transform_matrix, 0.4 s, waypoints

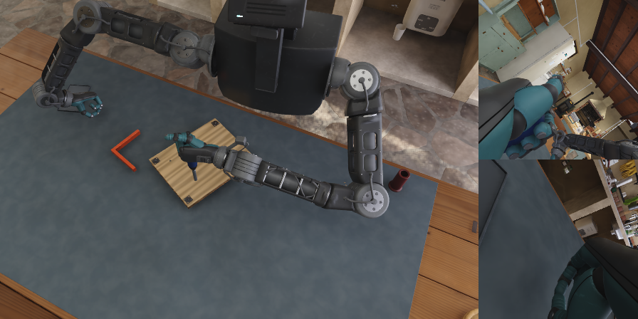R 73 -670 34, 8 45 -89, -96 28 5, 0, tips 18 38 106, 19 51 108, 7 44 67, -10 41 60. L 267 -211 346, -67 -74 6, -74 67 -5, 0, tips 55 -100 78, 22 -33 65, 5 -33 68, -11 -30 65. Base. Camera 838 128 1172, -52 -15 -84, -27 96 0
right matrix: -0.269 -0.960 0.082 0.073 -0.850 0.276 0.448 -0.670 -0.453 0.051 -0.890 0.034; gripper: 0.000; thumb: 0.018 0.038 0.106; index: 0.019 0.051 0.108; middle: 0.007 0.044 0.067; ring: -0.010 0.041 0.060
left matrix: 0.003 -0.741 -0.672 0.267 0.084 0.669 -0.738 -0.211 0.996 -0.054 0.064 0.346; gripper: 0.000; thumb: 0.055 -0.100 0.078; index: 0.022 -0.033 0.065; middle: 0.005 -0.033 0.068; ring: -0.011 -0.030 0.065
base: 0.000 0.000 0.000

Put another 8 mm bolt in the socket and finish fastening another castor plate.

right matrix: -0.240 -0.965 0.109 0.122 -0.741 0.255 0.621 -0.588 -0.627 0.069 -0.776 0.037; thumb: 0.018 0.041 0.105; index: 0.020 0.049 0.106
left matrix: -0.002 -0.741 -0.672 0.267 0.079 0.669 -0.739 -0.211 0.997 -0.055 0.057 0.347; index: 0.022 -0.035 0.062; middle: 0.005 -0.037 0.063; ring: -0.011 -0.033 0.061
